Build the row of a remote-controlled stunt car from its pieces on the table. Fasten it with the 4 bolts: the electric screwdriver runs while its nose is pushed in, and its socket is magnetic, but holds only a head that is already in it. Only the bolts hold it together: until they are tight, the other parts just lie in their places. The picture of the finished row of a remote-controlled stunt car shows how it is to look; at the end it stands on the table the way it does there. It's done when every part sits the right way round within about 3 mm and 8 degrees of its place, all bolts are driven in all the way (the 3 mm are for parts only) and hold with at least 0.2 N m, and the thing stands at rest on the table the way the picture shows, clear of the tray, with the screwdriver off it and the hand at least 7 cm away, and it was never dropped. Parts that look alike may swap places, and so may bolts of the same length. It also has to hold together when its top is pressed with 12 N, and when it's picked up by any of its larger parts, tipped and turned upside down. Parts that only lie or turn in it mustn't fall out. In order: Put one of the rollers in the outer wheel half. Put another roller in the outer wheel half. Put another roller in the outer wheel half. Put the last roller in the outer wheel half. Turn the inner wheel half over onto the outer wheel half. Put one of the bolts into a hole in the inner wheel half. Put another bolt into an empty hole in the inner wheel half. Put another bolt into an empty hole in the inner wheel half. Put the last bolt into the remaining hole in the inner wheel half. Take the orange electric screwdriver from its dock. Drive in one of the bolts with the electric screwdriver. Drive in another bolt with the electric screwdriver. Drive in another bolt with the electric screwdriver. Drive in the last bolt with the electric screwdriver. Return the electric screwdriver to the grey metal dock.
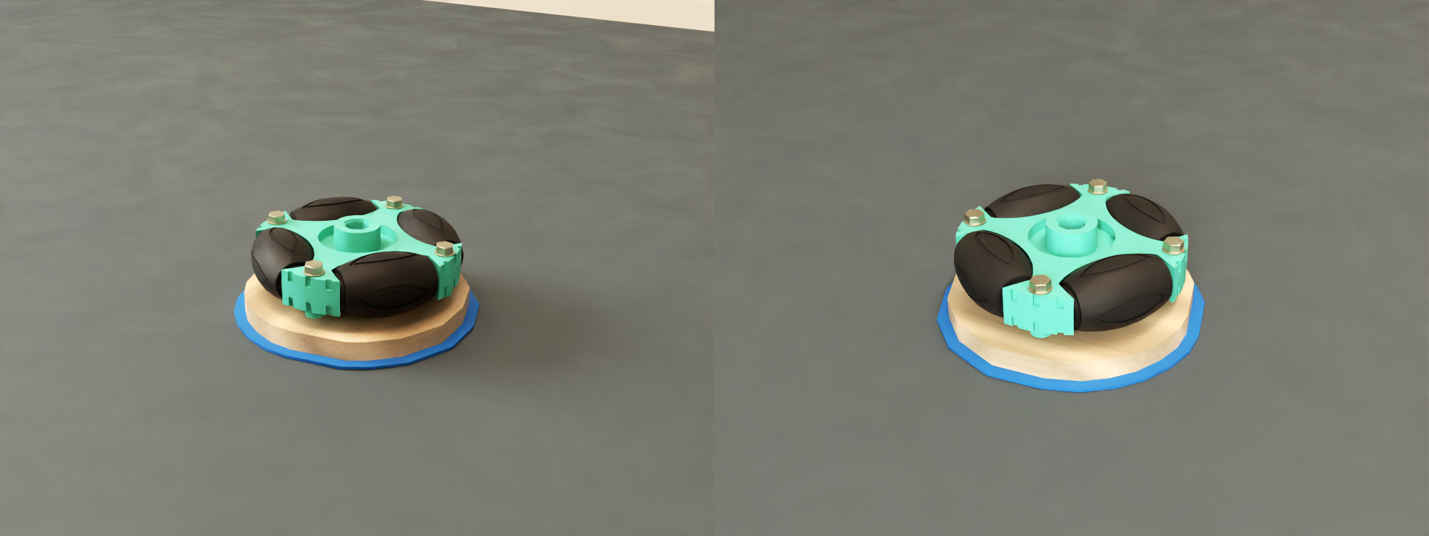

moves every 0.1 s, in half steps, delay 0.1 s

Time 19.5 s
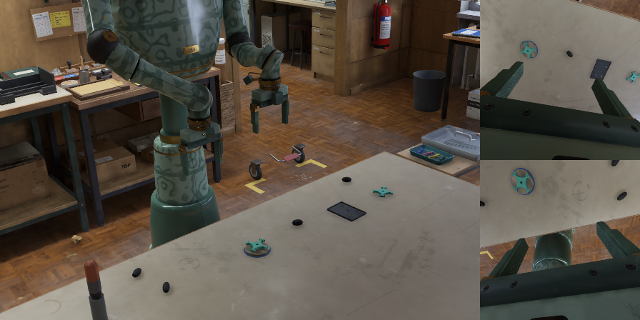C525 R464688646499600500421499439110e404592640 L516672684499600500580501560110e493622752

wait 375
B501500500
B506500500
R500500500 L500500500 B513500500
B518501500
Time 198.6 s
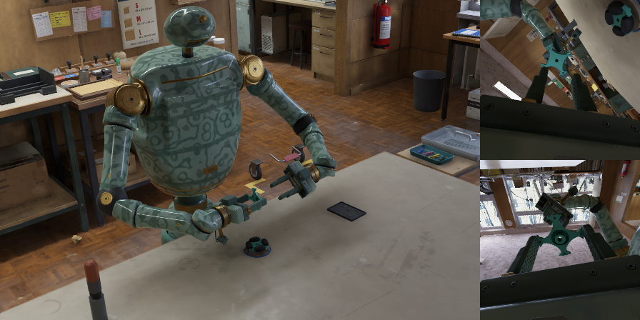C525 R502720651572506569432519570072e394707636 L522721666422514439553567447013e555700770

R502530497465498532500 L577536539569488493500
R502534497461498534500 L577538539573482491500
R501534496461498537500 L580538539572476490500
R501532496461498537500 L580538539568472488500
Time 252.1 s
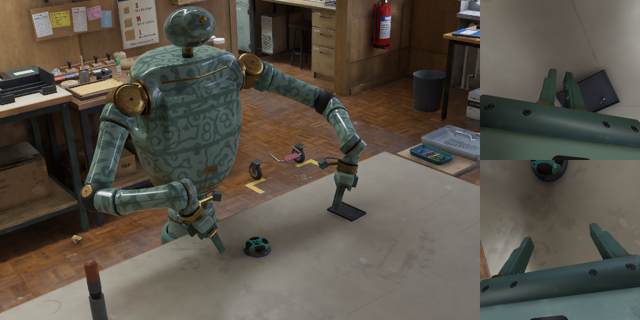C525 R469737620533591525561499421090e385701631 L572748686477597488509514599013e570679762

L567522547512514472500
L542530530509510482500
L520536513507506490500
L507532504
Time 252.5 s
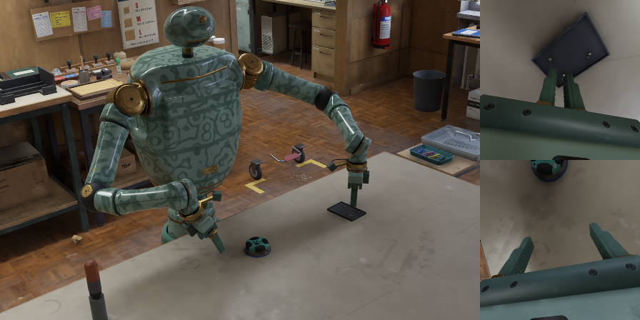C525 R469737620533591525561499421090e385701631 L587752696497600498522503598013e571678765

L501522503
L498510503
L499502502
hold
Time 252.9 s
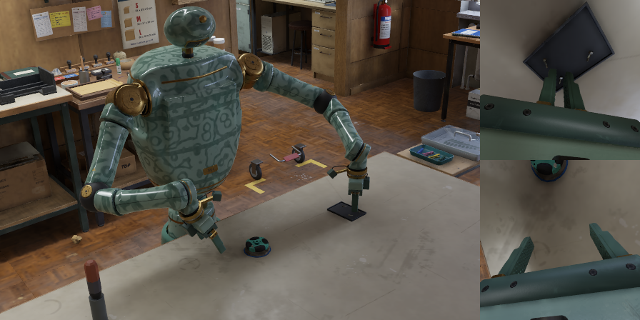C525 R469737620533591525561499421090e385701631 L588758697498600500523501597013e570680764

hold
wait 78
L501502503
L501506506
L499508504
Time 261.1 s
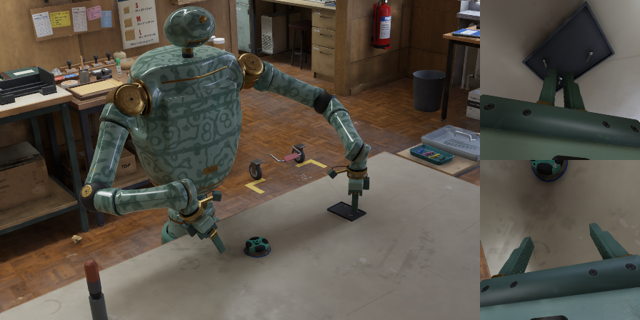C525 R469738620533591525561499421090e385701631 L588758697499600500523501597013e570680764

L499508504
L499506502
L500504500
hold
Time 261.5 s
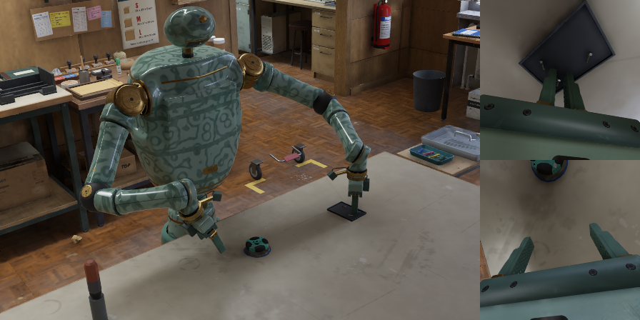C525 R469738620533591525561499421090e385701631 L588760698499600500523501597013e570681764

L499500502
hold
L499500502
L500500500500500500493
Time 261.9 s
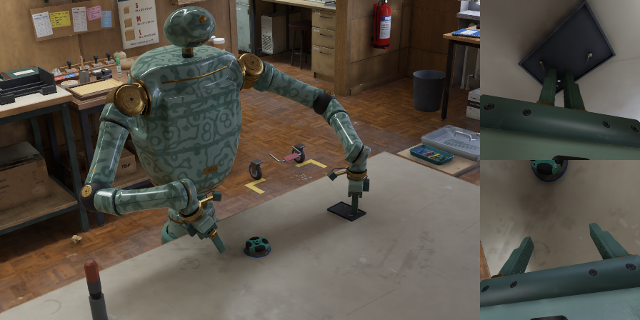C525 R469737620533591525561499421090e385701631 L588760698499600500523501597013e569681764

L500500500
hold
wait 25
L499494502
L499486502
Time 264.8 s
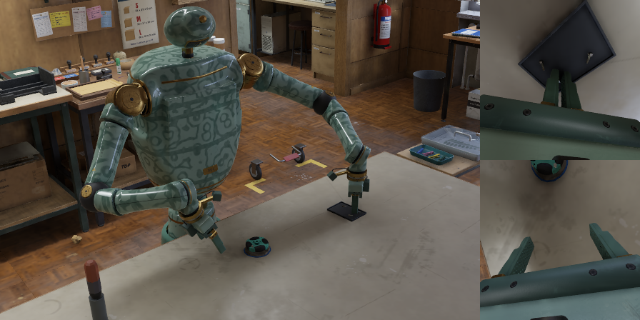C525 R469738620533591525561499421090e385701631 L588760698499600500523501597007e569681764

L495476497497498501500
L485468490495496504500
L467466478492490512500
L447470465487484520500
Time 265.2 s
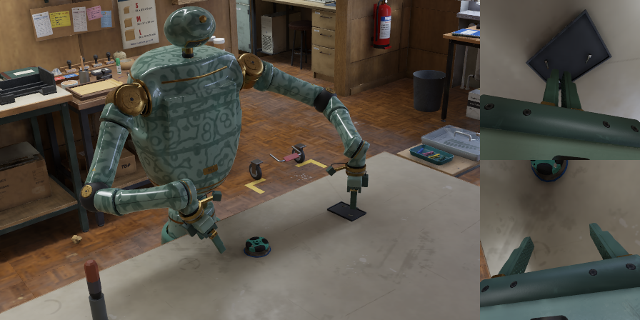C525 R469737620533591525561499421090e385701631 L585754696496600497520504598007e570679765

L427480451480476527500
L410492440477470535500
L404496434475470541500
L405492430477470542500
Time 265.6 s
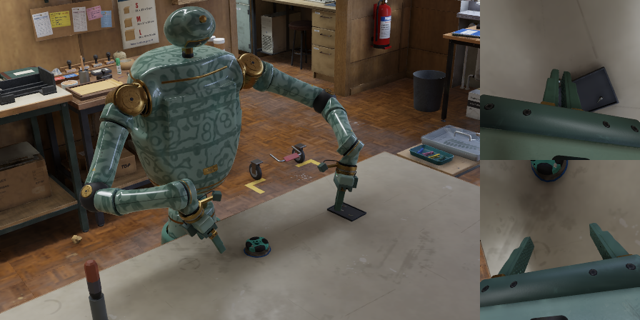C525 R469737620533591525561499421090e385701631 L568751685476595480498521598007e570681766

L406488433478472543500
L406488435479472546500
L408486436482474548500
L407482434484476549500
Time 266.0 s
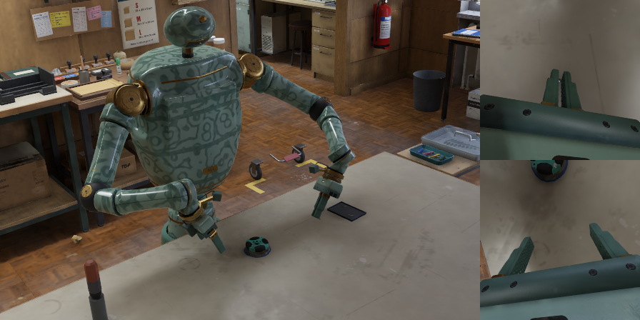C525 R469737620533591525561499421090e385701631 L545748668451575456466529589007e565690762

L407480431484476549500
L406484433486478551500
L409484435488482554500
L408484439488484554500
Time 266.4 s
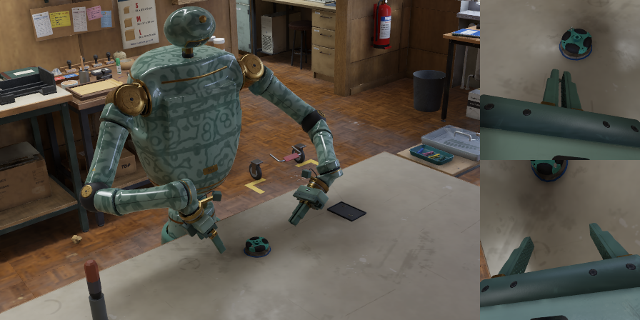C525 R469737620533591525561499421090e385701631 L526743654435548441442519580007e556700756

L417490445490486548500
L427502451491490542500
L445510464493494532500
L468514476497496519500
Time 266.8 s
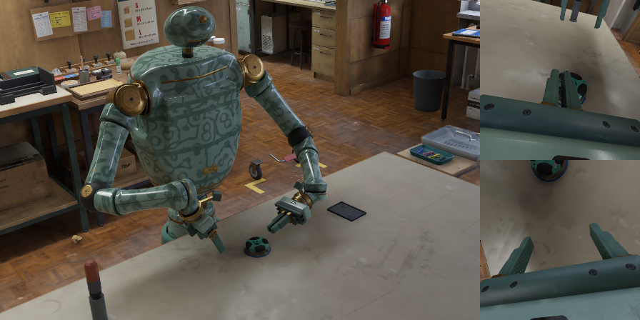C525 R469737620533591525561499421090e385701631 L511743644428523434433505574007e546709750

L485516490499498509500
L495514497
L498510499
L498506499
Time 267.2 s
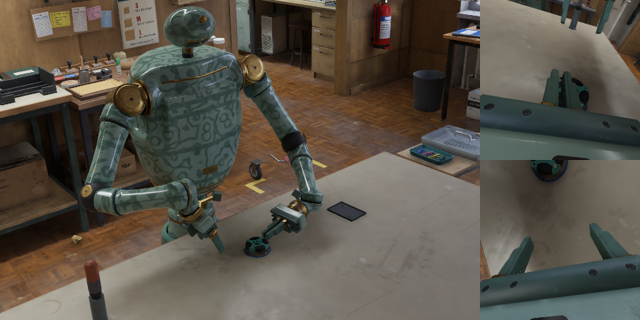C525 R469737620533591525561499421090e385701631 L509746641428518433432501574007e540713746

L500504500
L500502500
L500502500
L498500499
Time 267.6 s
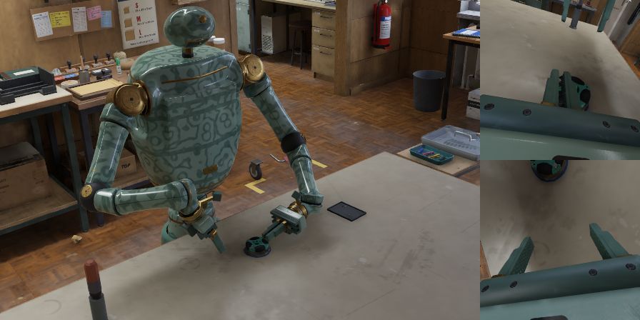C525 R469738620533591525561499421090e385701631 L509747641428518433432501574007e539713745

hold
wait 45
L500500500
L500502500
L500504500
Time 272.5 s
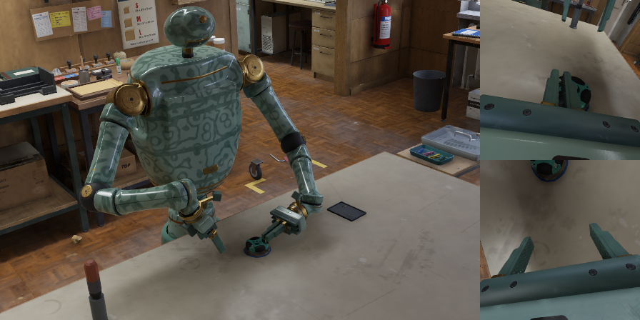C525 R469738620533591525561499421090e385701631 L508747641428518433432501574007e539713745

L499504502
L501504503
L502504501
L500504500
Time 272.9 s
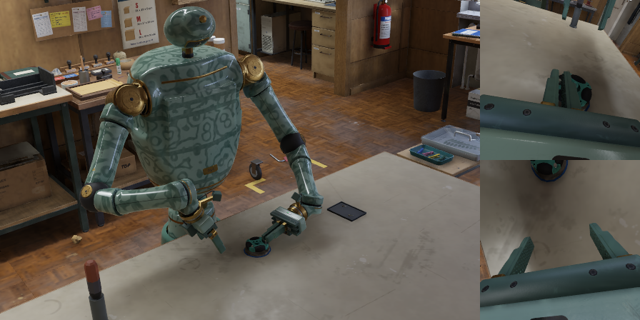C525 R469738620533591525561499421090e385701631 L509748641428519433432501574007e539713745

L500504500
L500506500
L500506500
L498504499
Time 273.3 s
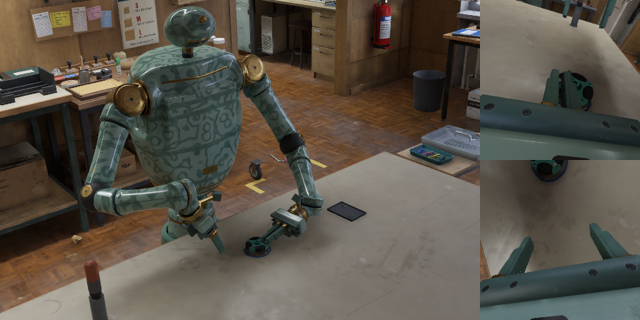C525 R469738620533591525561499421090e385701631 L509750641428518433432501573007e538713744

hold
hold
hold
hold
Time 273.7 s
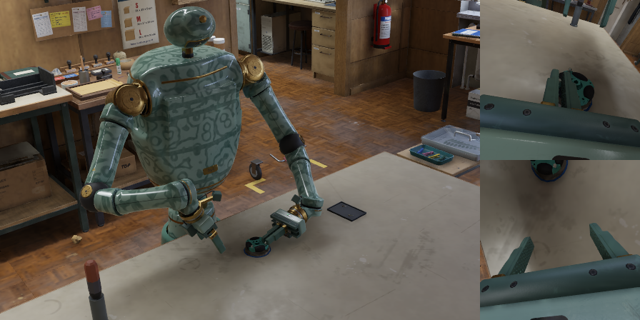C525 R469738620533591525561499421090e385701631 L508750641428518433432501573007e538713744

hold
hold
hold
hold
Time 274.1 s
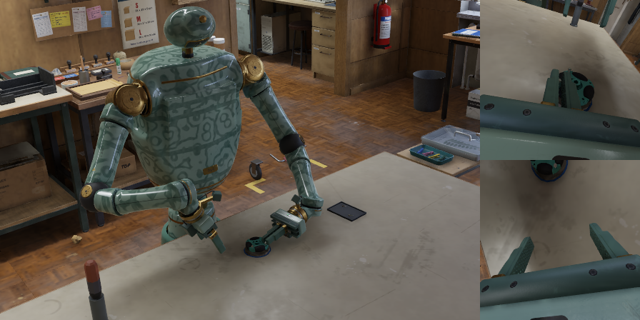C525 R469738620533591525561499421090e385701631 L508750641428519433432501574007e538713744

hold
hold
hold
hold
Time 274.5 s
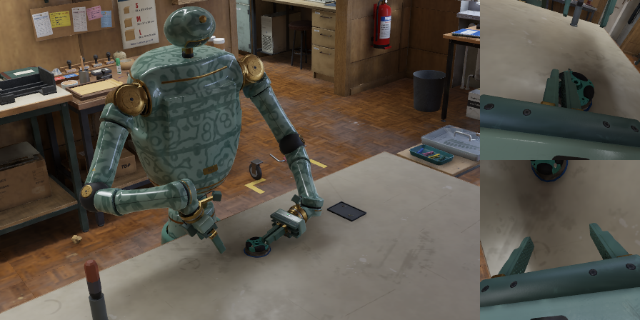C525 R469738620533591525561499421090e385701631 L508750641428519433432501574007e538713744

hold
hold
hold
hold
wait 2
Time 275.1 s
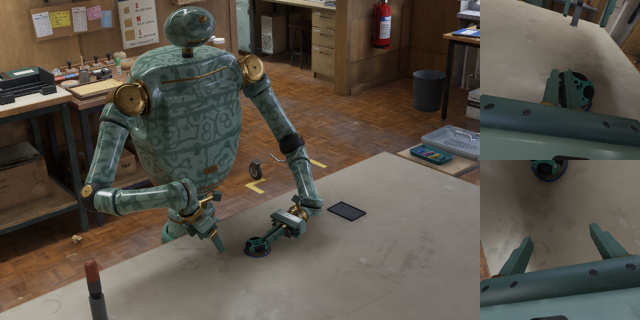C525 R469738620533591525561499421090e385701631 L508750641428518433432501574007e538713744

hold
hold
hold
hold
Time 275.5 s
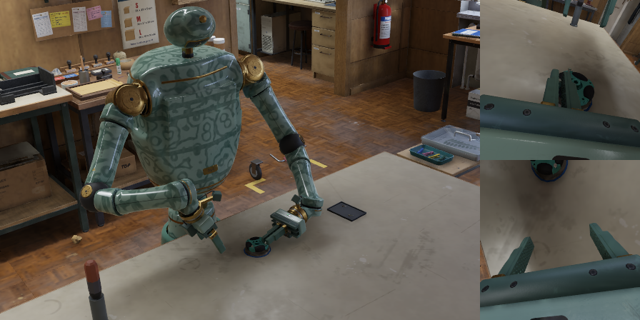C525 R469738620533591525561499421090e385701631 L508750641428518433432501574007e538713744

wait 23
L499500502500500500510
hold
hold
hold
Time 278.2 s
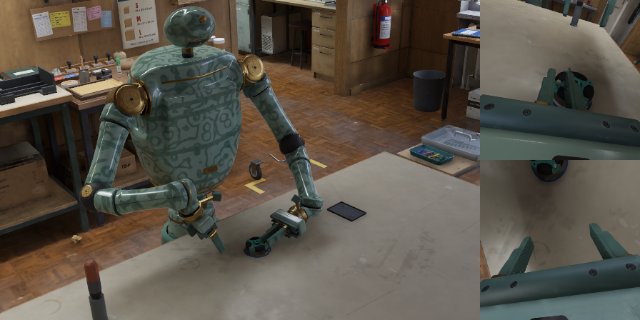C525 R469738620533591525561499421090e385701631 L508750641428519433432501574017e538713744

hold
hold
L500498500
L502494501
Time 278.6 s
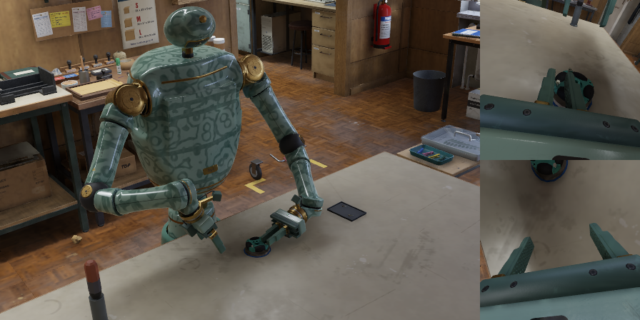C525 R469738620533591525561499421090e385701631 L508750641428519433432501574017e538713744

L503486502
L507476507
L515470517501500496495
L532474531503502485500
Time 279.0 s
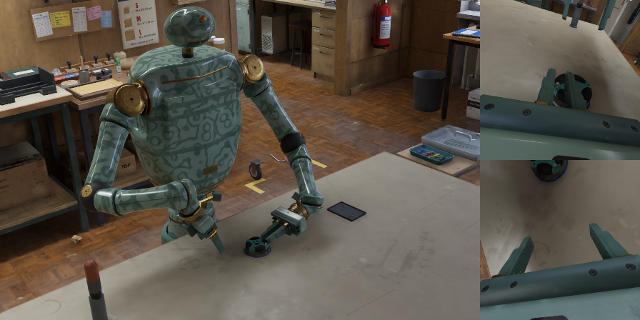C525 R469738620533591525561499421090e385701631 L509747641428519433432501574017e539713746

L548484546504506472500
L564496559506510458500
L575508569507514450500
L578512574509516446500
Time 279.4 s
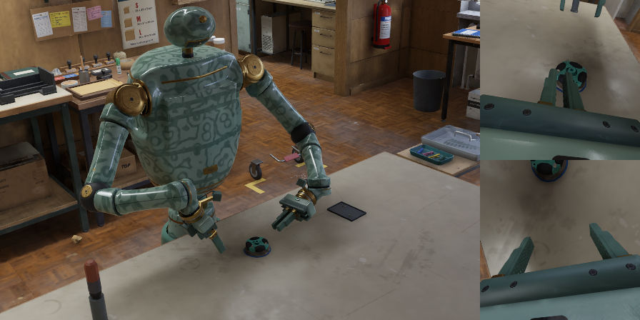C525 R469738620533591525561499421090e385701632 L519744651431536437436513576012e551706755

L579510576512520443500
L578506581513524444500
L581506585515526445500
L586508584518528447500
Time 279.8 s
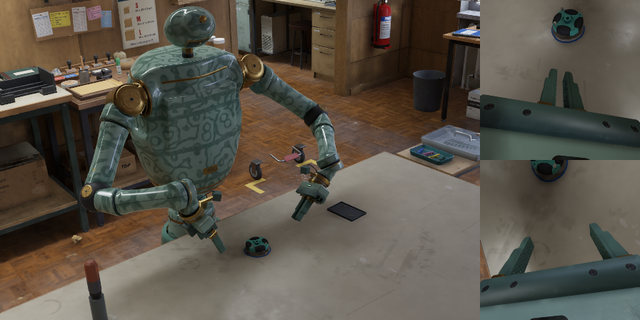C525 R469738620533591525561499421090e385701632 L538746670448570452461530587012e565689768

L590508586520530448500
L590504586520532451500
L583502584524534453500
L583500584527534456500
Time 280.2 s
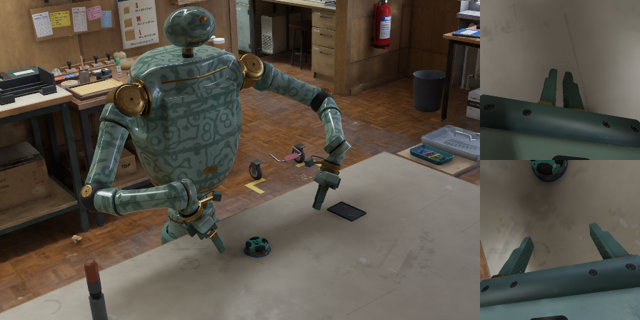C525 R469738620533591525561499421090e385701632 L555748686467590470489528595012e568681773

L581502580528532458500
L570510568525528466500
L557520552521522476500
L536532533514514486500
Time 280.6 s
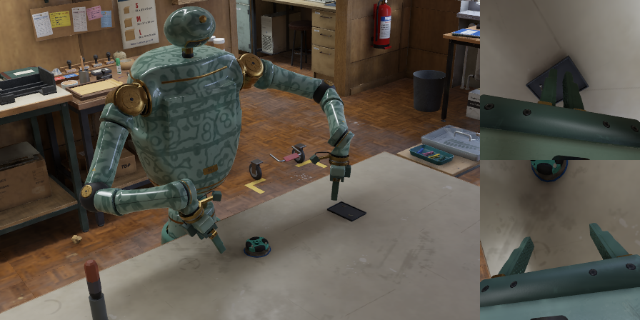C525 R469737620533591525561499421090e385701632 L572749703492599492518509598012e570675777

L518534517507508493500
L507528504
L502520501
hold
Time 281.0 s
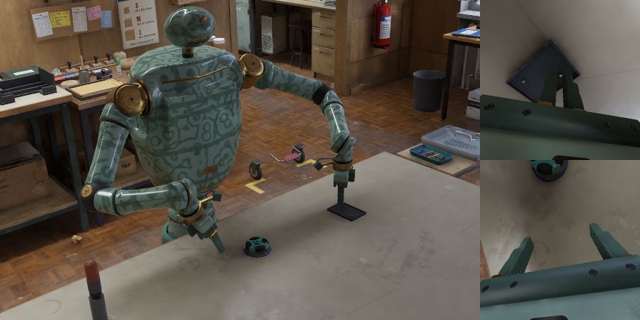C525 R469737620533591525561499421090e385701631 L577756708499600500525501597012e569677776

hold
hold
L500500500
hold
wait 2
